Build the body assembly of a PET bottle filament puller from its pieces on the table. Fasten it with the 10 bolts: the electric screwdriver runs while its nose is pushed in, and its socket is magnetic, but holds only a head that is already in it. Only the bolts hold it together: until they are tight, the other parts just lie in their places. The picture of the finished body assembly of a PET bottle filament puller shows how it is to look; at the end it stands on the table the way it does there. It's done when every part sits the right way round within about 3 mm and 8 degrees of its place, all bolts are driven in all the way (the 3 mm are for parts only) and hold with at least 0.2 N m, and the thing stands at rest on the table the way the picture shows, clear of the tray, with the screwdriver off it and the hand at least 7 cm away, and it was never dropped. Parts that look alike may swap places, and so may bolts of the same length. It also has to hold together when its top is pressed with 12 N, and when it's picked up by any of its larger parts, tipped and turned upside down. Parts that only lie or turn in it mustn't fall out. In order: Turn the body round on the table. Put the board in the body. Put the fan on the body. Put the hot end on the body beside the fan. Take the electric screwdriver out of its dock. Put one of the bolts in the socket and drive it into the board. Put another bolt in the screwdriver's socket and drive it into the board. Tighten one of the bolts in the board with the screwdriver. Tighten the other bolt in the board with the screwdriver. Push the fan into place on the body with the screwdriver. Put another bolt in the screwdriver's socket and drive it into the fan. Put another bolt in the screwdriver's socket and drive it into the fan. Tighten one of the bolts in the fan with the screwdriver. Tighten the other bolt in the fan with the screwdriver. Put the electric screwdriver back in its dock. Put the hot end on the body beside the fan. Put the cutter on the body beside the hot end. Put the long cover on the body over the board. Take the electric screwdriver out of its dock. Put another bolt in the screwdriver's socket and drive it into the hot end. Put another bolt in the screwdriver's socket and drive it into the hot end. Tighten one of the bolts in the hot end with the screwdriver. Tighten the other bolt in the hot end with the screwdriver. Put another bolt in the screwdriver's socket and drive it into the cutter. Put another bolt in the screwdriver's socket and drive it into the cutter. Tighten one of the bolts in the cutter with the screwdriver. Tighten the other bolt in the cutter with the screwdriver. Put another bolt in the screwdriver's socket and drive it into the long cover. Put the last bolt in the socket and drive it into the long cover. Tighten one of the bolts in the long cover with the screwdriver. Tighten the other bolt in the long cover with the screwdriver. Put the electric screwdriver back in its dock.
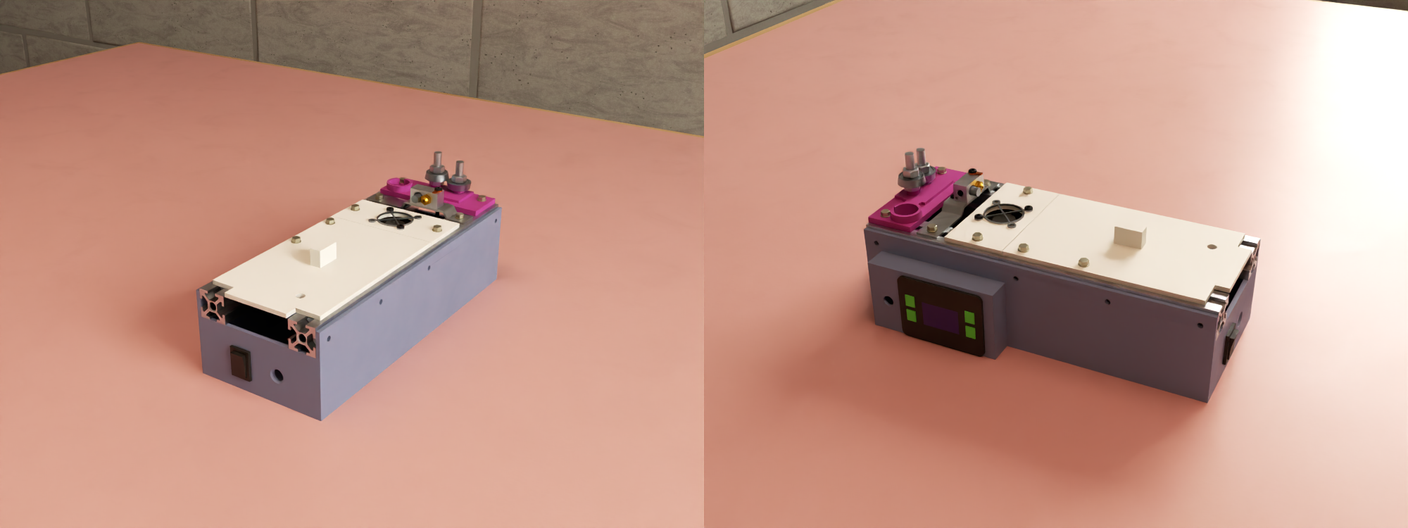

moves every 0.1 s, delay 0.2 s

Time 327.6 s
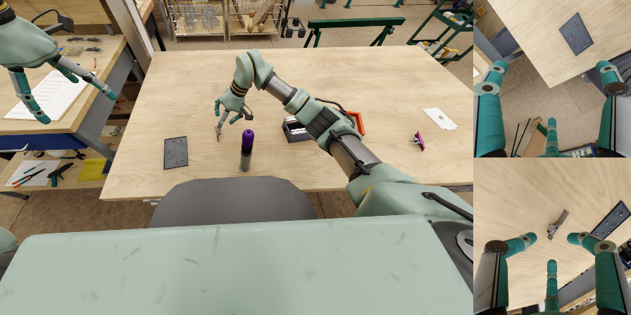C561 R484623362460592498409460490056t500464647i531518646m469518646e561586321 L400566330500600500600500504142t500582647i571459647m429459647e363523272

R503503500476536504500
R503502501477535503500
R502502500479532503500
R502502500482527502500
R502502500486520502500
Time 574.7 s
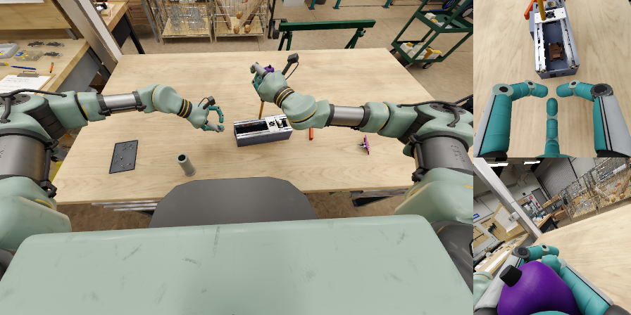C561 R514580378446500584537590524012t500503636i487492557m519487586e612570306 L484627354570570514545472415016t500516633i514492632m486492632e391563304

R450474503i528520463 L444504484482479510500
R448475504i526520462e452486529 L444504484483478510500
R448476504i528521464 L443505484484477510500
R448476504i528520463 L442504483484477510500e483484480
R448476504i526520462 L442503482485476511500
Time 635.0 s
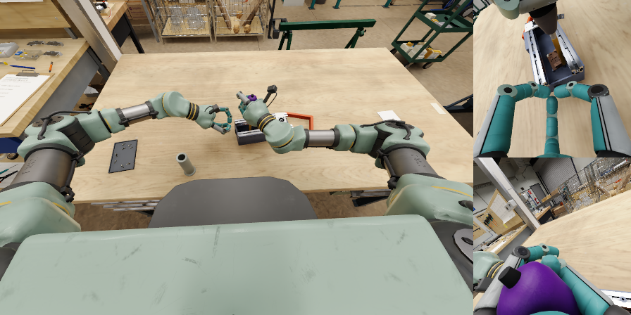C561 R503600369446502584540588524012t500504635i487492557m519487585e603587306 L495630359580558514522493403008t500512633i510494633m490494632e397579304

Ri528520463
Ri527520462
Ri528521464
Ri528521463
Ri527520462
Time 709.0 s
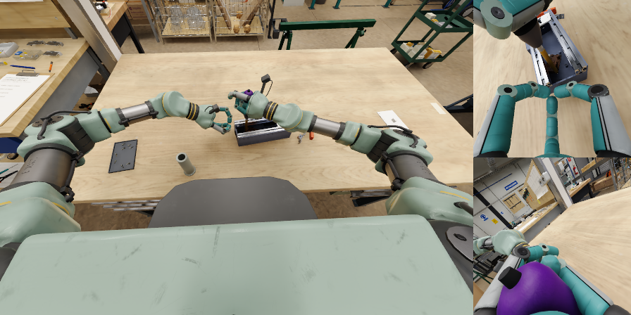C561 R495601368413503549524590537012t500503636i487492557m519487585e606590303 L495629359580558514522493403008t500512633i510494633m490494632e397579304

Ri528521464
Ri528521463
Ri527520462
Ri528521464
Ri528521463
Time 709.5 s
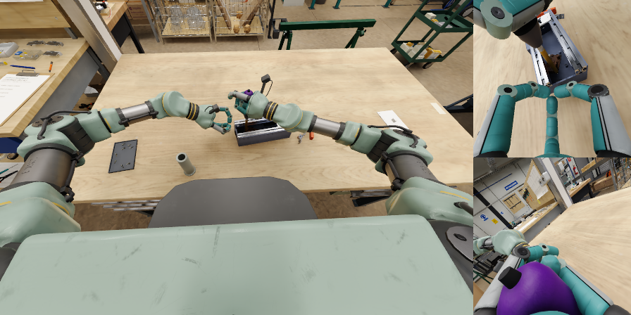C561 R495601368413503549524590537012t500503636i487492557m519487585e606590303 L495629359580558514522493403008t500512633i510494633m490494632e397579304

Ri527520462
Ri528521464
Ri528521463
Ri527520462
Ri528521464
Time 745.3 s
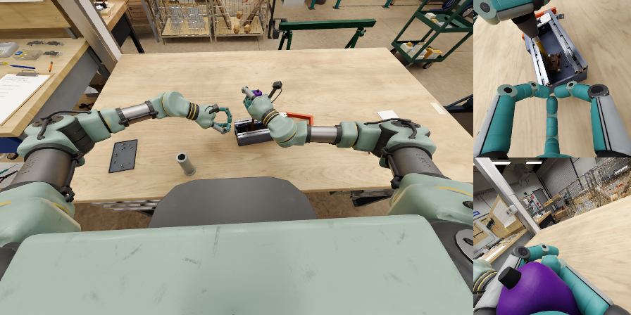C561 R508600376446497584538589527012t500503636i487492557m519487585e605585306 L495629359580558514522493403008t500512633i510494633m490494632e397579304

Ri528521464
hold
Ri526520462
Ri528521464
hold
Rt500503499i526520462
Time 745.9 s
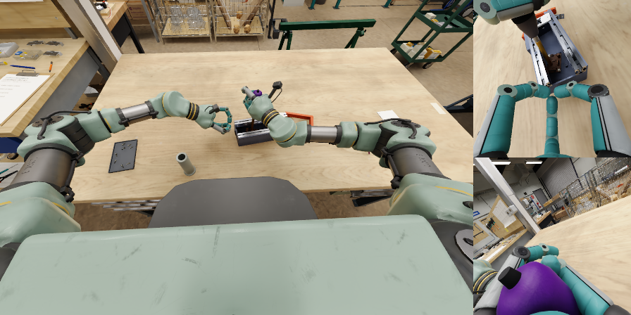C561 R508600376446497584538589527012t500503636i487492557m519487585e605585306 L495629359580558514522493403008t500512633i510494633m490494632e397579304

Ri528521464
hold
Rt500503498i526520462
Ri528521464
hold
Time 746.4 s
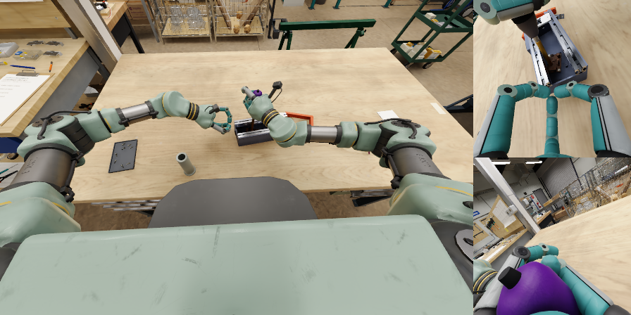C561 R508600376446497584538589527012t500503636i487492557m519487585e605585306 L495629359580558514522493403008t500512633i510494633m490494632e397579304

Ri526520462
Ri528521464
Rt500502499
Ri526520462
Ri528521464
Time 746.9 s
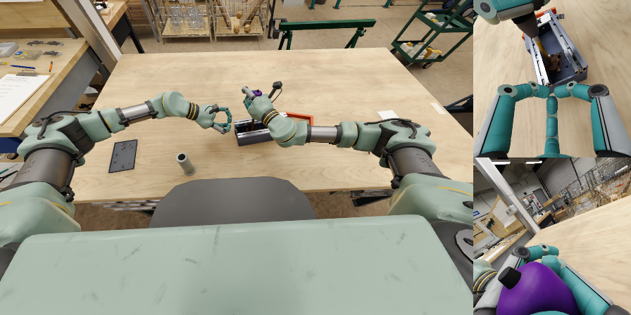C561 R508600376446497584538589527012t500503636i487492557m519487585e605585306 L495629359580558514522493403008t500512633i510494633m490494632e397579304

hold
Ri526520462
Ri528521464
hold
Ri526520462
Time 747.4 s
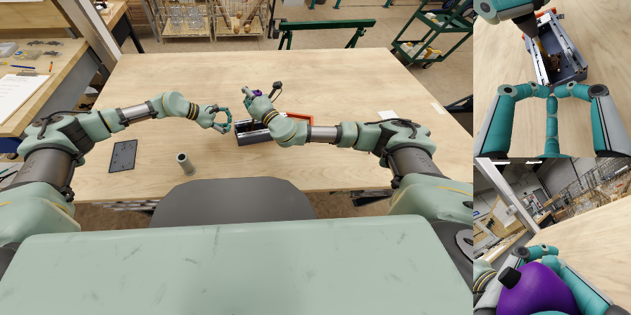C561 R508600376446497584538589527012t500503636i487492557m519487585e605585306 L495629359580558514522493403008t500512633i510494633m490494632e397579304

Ri528521464
hold
Rt500503498i526520462
Ri528521464
hold
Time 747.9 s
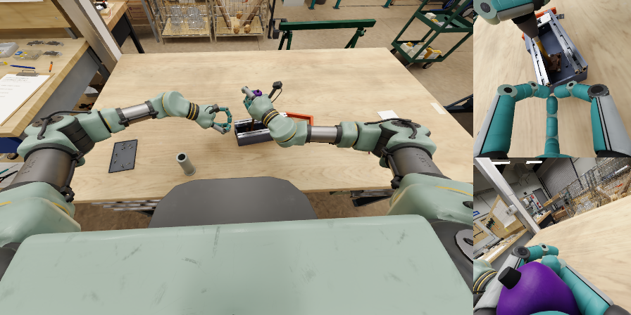C561 R508600376446497584538589527012t500503636i487492557m519487585e605585306 L495629359580558514522493403008t500512633i510494633m490494632e397579304

Ri526520462
Rt500503499i528521464
hold
Ri526520462
Ri528521464
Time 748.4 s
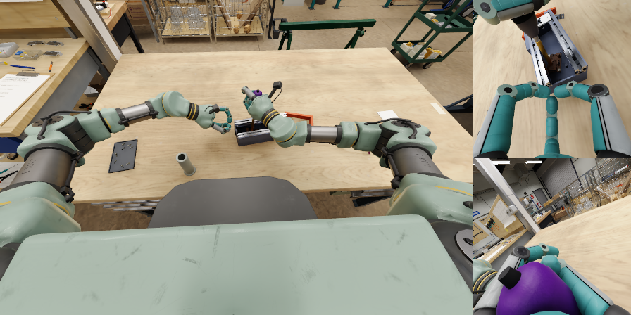C561 R508600376446498584538589527012t500503635i487492557m519487585e605585306 L495629359580558514522493403008t500512633i510494633m490494632e397579304

hold
Ri526520462
Ri528521464
hold
Ri527520462
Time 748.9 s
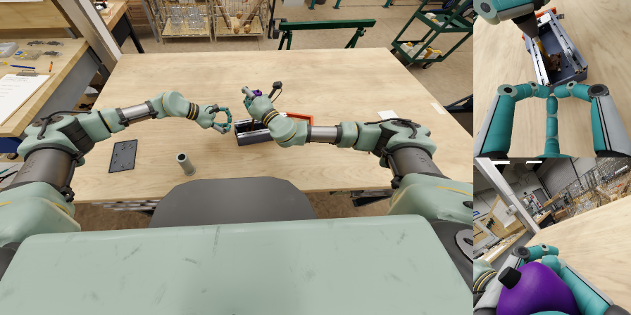C561 R508600376446498584538589527012t500503636i487492557m519487585e605585306 L495629359580558514522493403008t500512633i510494633m490494632e397579304

Ri528521464
hold
Ri527520462
Ri528521464
hold
Ri527520462
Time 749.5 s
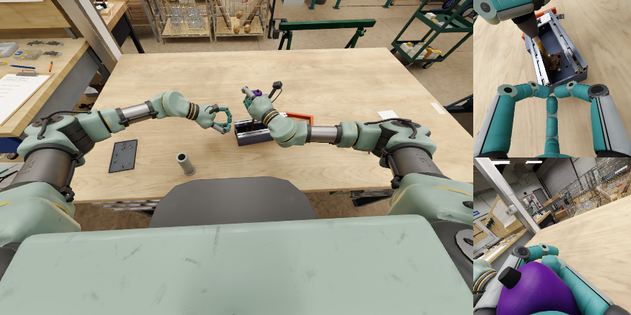C561 R508600376446498584538589527012t500503636i487492557m519487585e605585306 L495629359580558514522493403008t500512633i510494633m490494632e397579304

Ri528521464
hold
Ri527520462
Ri528521464
hold
Ri527520462
Ri528521464
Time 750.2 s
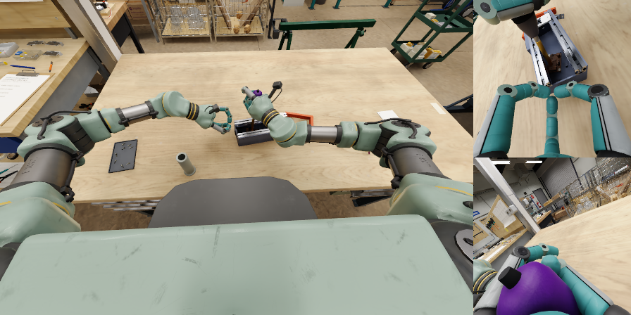C561 R508600376446498584538589527012t500503636i487492557m519487585e605585306 L495629359580558514522493403008t500512633i510494633m490494632e397579304

hold
Ri527520462
Ri528521464
R500498499500500500500
R499499500499500500500i527520462
R499499502498500500500i528521464
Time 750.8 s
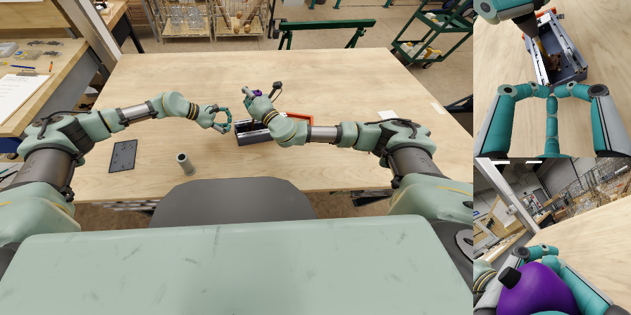C561 R508600376446498584538589527012t500503636i487492557m519487585e605585306 L495629359580558514522493403008t500512633i510494633m490494632e397579304

R499499502497500499500
R499499502497500499500i527520462
R499499501i528521464
R499499501498500500500
R499499501497500500500i527520462
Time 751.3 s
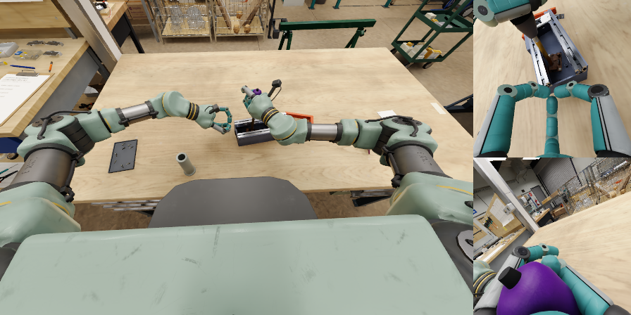C561 R508601377446501584539589524012t500503636i487492557m519487585e605584307 L495629359580558514522493403008t500512633i510494633m490494632e397579304

R499500502i528521464
R499499501498500499500
R499499500i527520462
Ri528521464
R500499499
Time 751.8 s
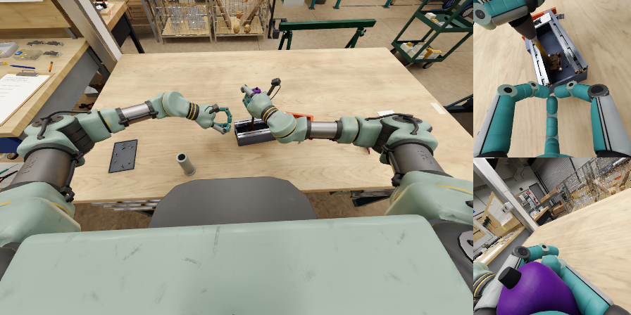C561 R507601379446504584539590521012t500503636i487492557m519487585e604583308 L495629359580558514522493403008t500512633i510494633m490494632e397579304

Ri526520462
Ri528521464
hold
Ri526520462
Ri528521464
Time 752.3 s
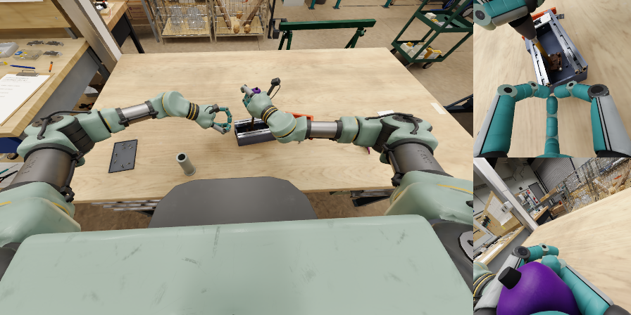C561 R507601379446504584539590521012t500503636i487492557m519487585e604582308 L495629359580558514522493403008t500512633i510494633m490494632e397579304

hold
Ri526520462
Ri528521464
hold
Ri526520462
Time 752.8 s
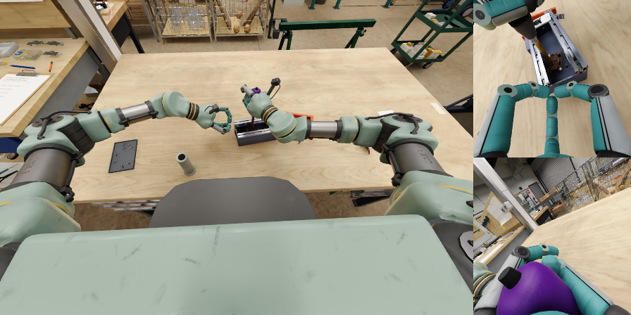C561 R507601379446504584539590521012t500503636i487492557m519487585e604582308 L495629359580558514522493403008t500512633i510494633m490494632e397579304

Ri528521464
hold
Ri526520462
Ri528521464
hold
Ri526520462
Ri528521464
hold
R500498499i526520462
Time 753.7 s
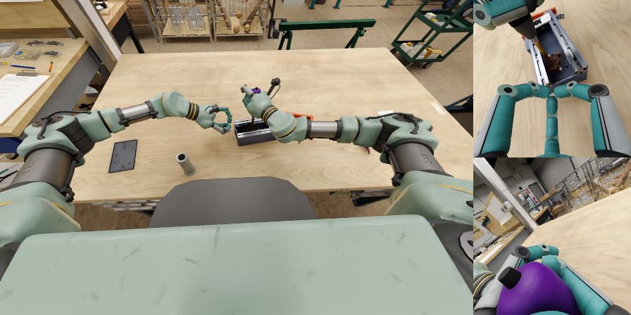C561 R507601379446504584539590521012t500503636i487492557m519487585e604582308 L495629359580558514522493403008t500512633i510494633m490494632e397579304

Ri528521464
hold
Ri526520462
Ri528521464
hold
Ri526520462
Ri528521464
hold
Ri526520462
Ri528521464
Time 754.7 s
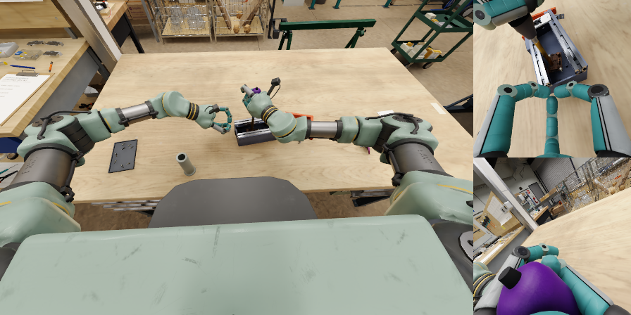C561 R507601379446504584539590521012t500503636i487492557m519487585e604582308 L495629359580558514522493403008t500512633i510494633m490494632e397579304

hold
Ri526520462
Ri528521464
hold
Ri526520462
Ri528521464
hold
Ri526520462
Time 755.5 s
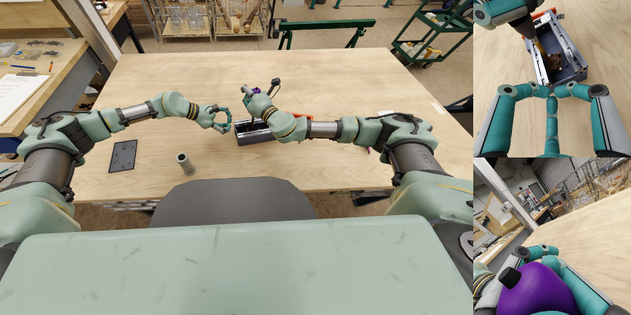C561 R507601379446504584539590521012t500503636i487492557m519487585e604582308 L495629359580558514522493403008t500512633i510494633m490494632e397579304

Ri528521464
hold
Ri526520462
Ri528521464
hold
Ri526520462
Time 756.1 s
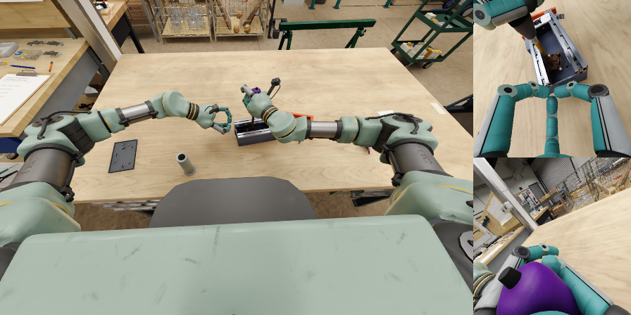C561 R507601379446504584539590521012t500503636i487492557m519487585e604582308 L495629359580558514522493403008t500512633i510494633m490494632e397579304

Ri528521464
hold
Ri526520462
Ri528521464
hold
Ri526520462
Ri528521464
hold
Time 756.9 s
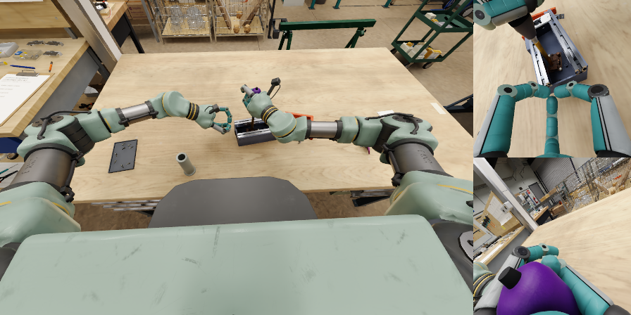C561 R507601379446504584539590521012t500503636i487492557m519487585e604582308 L495629359580558514522493403008t500512633i510494633m490494632e397579304

Ri526520462
Ri528521464
hold
Ri526520462
Rt500502499i528521464
hold
Ri526520462
Ri528521464
hold
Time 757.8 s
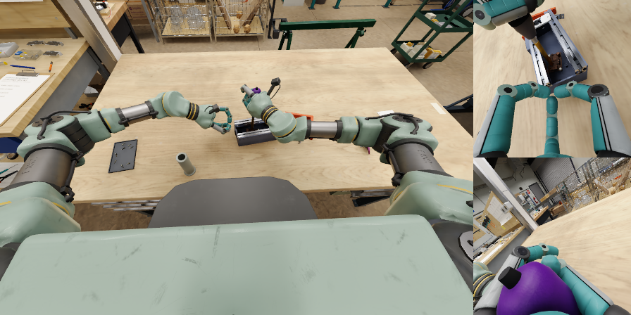C561 R507601379446504584539590521012t500503636i487492557m519487585e604582308 L495629359580558514522493403008t500512633i510494633m490494632e397579304

Rt500503498i526520462
Ri528521464
hold
Ri526520462
Ri528521464
R500499499499500500500
R499499500i526520462
R499499500498500500500i528521464
R499499499t500503499
R500498498i526520462
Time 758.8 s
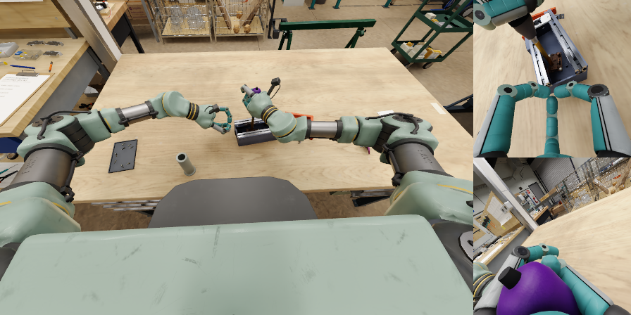C561 R507601379446504584539590520012t500503635i487492557m519487585e604582308 L495629359580558514522493403008t500512633i510494633m490494632e397579304

R500498497i528521464
hold
R501498498i526520462
Ri528521464
hold
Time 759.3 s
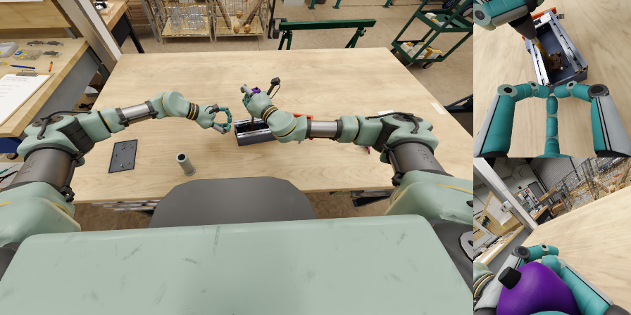C561 R507601379446505584539590520012t500503636i487492557m519487585e604582308 L495629359580558514522493403008t500512633i510494633m490494632e397579304

Ri526520462
Ri528521464
hold
Ri526520462
Ri528521464
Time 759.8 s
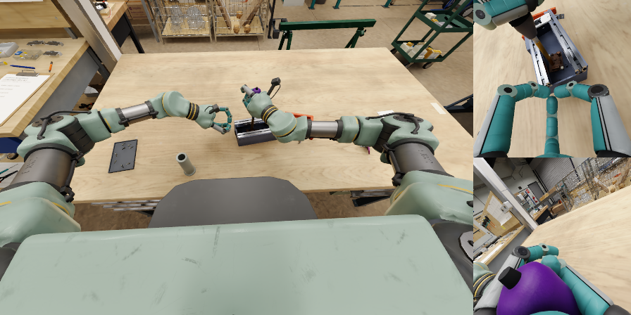C561 R507601378446505584539590520012t500503636i487492557m519487585e604582308 L495629359580558514522493403008t500512633i510494633m490494632e397579304

hold
Ri526520462
Ri528521464
hold
Ri526520462
Ri528521464
hold
Ri526520462
Ri528521464
hold
Ri526520462
Ri528521464
hold
Ri526520462
Ri528521464
hold
Ri526520462
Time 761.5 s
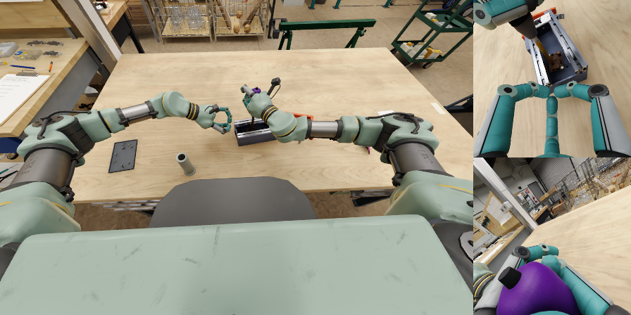C561 R507601378446505584539590520012t500503636i487492557m519487585e604582308 L495629359580558514522493403008t500512633i510494633m490494632e397579304

Ri528521464
hold
Ri526520462
Ri528521464
hold
Ri526520462
Ri528521464
hold
Ri526520462
Ri528521464
hold
Ri526520462
Ri528521464
Rt500503498
Ri526520462
Ri528521464
hold
Rt500502499i526520462
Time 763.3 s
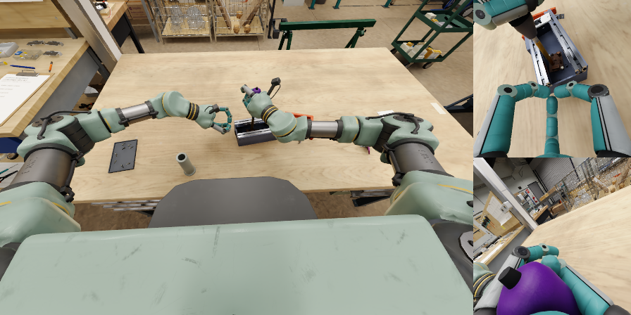C561 R507601378446505584539590520012t500503635i487492557m519487585e604582308 L495629359580558514522493403008t500512633i510494633m490494632e397579304

Ri528521464
hold
Ri526520462
Ri528521464
hold
Ri526520462
Ri528521464
Rt500503499
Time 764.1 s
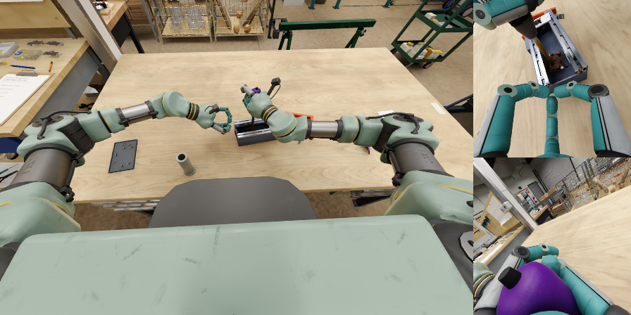C561 R507601378446505584539590520012t500503636i487492557m519487585e604582308 L495629359580558514522493403008t500512633i510494633m490494632e397579304

Ri526521462
Ri528521464
hold
Ri526520462
Ri528521464
hold
Ri526520462
Ri528521464
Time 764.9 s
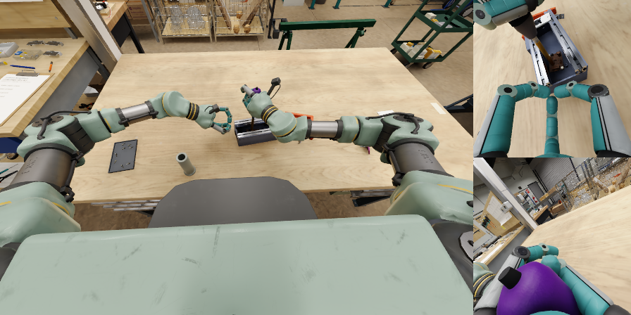C561 R507601378446505584539590520012t500503636i487492557m519487585e604582308 L495629359580558514522493403008t500512633i510494633m490494632e397579304

hold
Ri526521462
Ri528521464
hold
Ri526521462
R500498498i528521464
hold
Ri526520462
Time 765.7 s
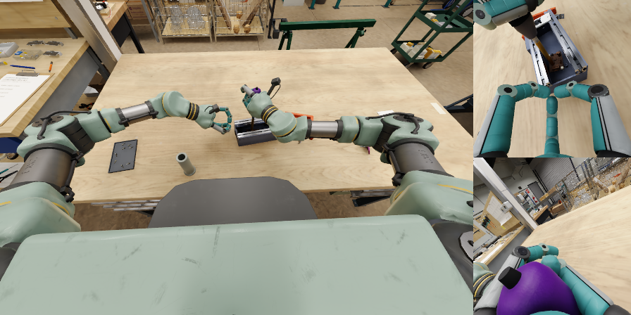C561 R507601378446505584539590520012t500503636i487492557m519487585e604582308 L495629359580558514522493403008t500512633i510494633m490494632e397579304

R500499498i528521464
hold
R500498498i526520462
R500498498i528521464
R500498498
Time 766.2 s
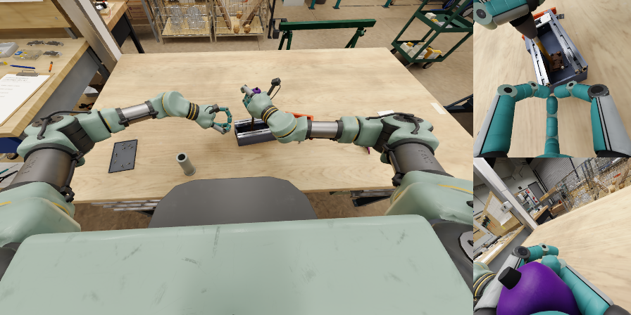C561 R507601378446505584539590520012t500503636i487492557m519487585e605582308 L495629359580558514522493403008t500512633i510494633m490494632e397579304

R500498498i526520462e498497502
Ri528521464
hold
Ri526520462
Ri528521464
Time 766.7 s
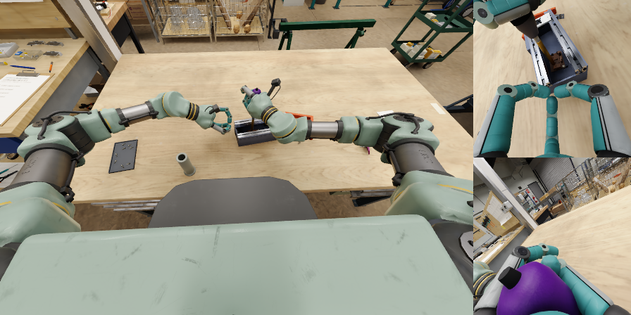C561 R507602378446505584539590520012t500503636i487492557m519487585e605582308 L495630359580558514522493403008t500512633i510494633m490494632e397579304

hold
Ri526521462
Ri528521464
hold
Ri526521462
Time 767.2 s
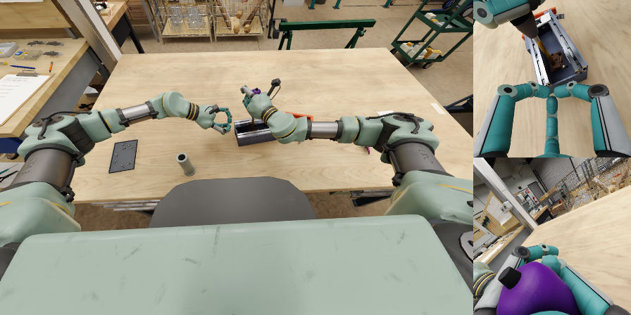C561 R507602378446505584539590520012t500503636i487492557m519487585e605582308 L495630359580558514522493403008t500512633i510494633m490494632e397579304

Ri528521464
hold
Ri526520462
Ri528521464
hold
